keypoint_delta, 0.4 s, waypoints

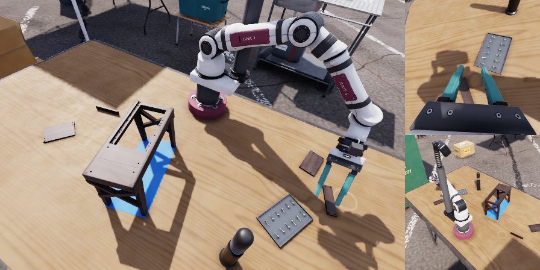R 397 537 248, -27 75 -61, -76 22 61, 43. Camera 619, 5 76 65, 100 -7 0

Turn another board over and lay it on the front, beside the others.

R547537543538505504512478459
